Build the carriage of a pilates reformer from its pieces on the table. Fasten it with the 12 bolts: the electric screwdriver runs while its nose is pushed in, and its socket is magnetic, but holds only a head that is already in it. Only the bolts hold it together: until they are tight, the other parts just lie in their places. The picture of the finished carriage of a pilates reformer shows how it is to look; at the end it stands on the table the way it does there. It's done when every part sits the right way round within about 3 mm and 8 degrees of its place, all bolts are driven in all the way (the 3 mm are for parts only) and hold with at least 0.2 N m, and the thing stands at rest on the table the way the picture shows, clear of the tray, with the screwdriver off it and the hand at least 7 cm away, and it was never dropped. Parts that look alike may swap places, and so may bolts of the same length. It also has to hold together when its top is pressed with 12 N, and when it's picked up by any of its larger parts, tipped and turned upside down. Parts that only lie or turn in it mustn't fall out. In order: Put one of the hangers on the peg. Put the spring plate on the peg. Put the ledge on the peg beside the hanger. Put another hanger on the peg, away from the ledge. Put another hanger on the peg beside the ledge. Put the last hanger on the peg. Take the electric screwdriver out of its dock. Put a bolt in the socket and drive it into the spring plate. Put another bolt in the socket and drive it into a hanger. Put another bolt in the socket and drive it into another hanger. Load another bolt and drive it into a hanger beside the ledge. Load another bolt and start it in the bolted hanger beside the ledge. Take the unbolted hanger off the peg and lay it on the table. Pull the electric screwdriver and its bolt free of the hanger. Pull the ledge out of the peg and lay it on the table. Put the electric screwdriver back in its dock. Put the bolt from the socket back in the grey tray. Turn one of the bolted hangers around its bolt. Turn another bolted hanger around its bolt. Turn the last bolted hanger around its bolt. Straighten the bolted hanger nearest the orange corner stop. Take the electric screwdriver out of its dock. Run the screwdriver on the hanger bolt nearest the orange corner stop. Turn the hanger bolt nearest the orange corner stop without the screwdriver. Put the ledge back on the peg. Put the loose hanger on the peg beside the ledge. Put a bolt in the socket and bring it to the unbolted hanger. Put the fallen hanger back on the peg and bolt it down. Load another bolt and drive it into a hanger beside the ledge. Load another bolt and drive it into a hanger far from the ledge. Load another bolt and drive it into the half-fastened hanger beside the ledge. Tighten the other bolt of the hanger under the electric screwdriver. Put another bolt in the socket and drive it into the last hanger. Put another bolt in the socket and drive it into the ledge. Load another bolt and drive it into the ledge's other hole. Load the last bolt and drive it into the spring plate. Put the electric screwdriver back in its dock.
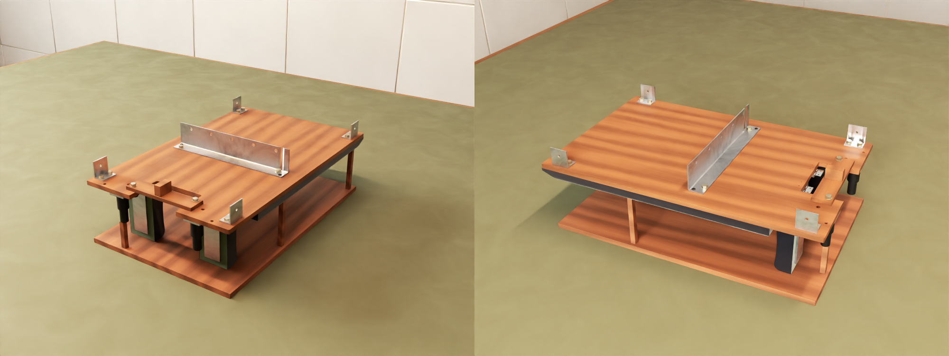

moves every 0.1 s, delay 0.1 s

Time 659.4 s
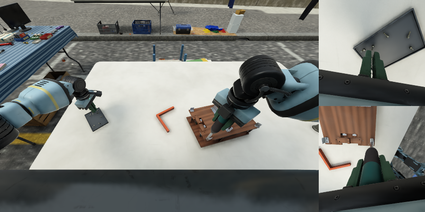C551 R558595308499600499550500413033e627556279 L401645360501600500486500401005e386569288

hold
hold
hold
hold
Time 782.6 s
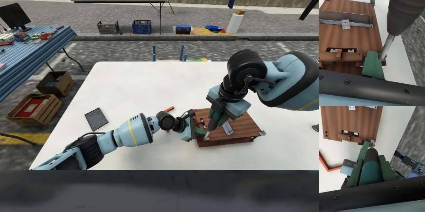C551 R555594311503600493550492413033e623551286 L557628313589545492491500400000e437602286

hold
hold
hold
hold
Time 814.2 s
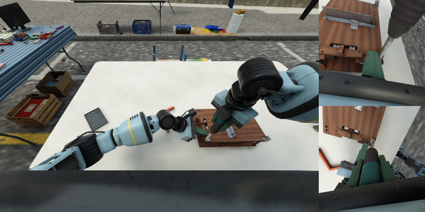C551 R559595301499600500550500413033e629556273 L558626306588547492491500400000e439601280

R499497500
hold
hold
hold
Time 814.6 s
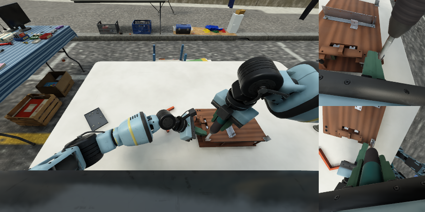C551 R559595301500600500550500413033e629556273 L558626306588547492491500400000e439601280

hold
hold
hold
hold
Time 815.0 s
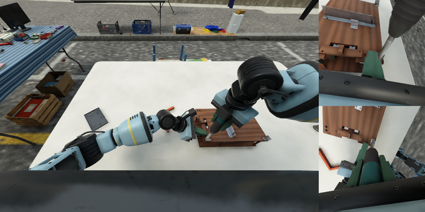C551 R559594301500600500550500413033e629556273 L558626306588547492491500400000e439601280

hold
hold
hold
hold
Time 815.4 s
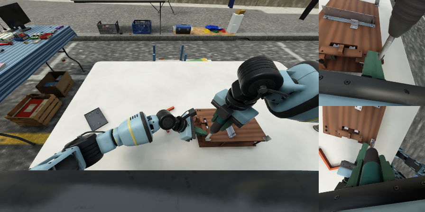C551 R559594301500600500550500413033e629556273 L558626306588547492491500400000e439601280

hold
hold
hold
hold
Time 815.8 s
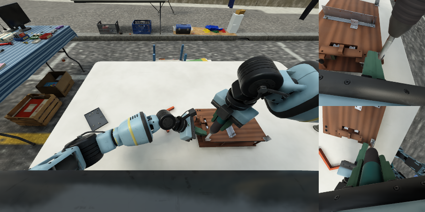C551 R559594301500600500550500413033e629556273 L558626306588547492491500400000e439601280

hold
hold
hold
hold
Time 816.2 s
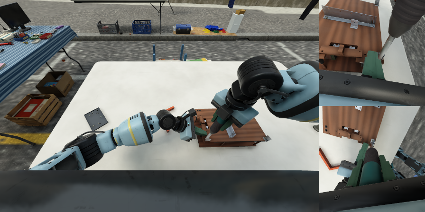C551 R559594301500600500550500413033e629556273 L558626306588547492491500400000e439601280

hold
hold
hold
hold
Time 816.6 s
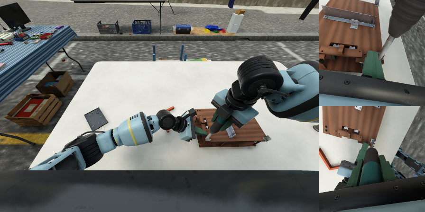C551 R559594301500600500550500413033e629556273 L558626306588547492491500400000e439601280

hold
hold
hold
hold
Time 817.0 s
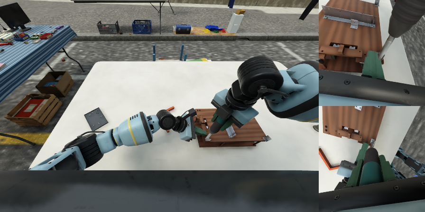C551 R559594301500600500550500413033e629556273 L558626306588547492491500400000e439601280

hold
hold
hold
hold
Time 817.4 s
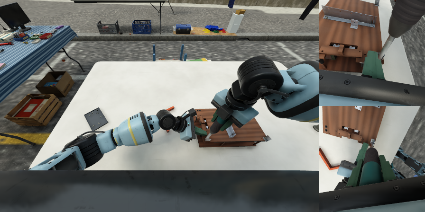C551 R559594301500600500550500413033e629556273 L558626306588547492491500400000e439601280

hold
hold
hold
hold
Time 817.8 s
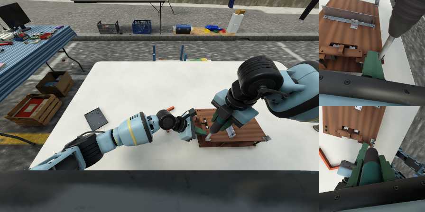C551 R559594301499600500550500413033e629556273 L558626306588547492491500400000e439601280

R500499500501500500500
hold
hold
hold
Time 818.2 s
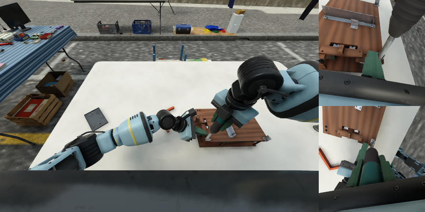C551 R559594301499600500550500413033e629556273 L558626306588547492491500400000e439601280

hold
hold
R500499500
hold
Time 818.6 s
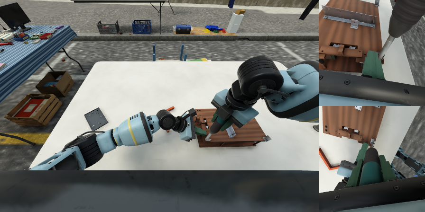C551 R559594301499600500550500413033e629556273 L558626306588547492491500400000e439601280

hold
hold
hold
hold
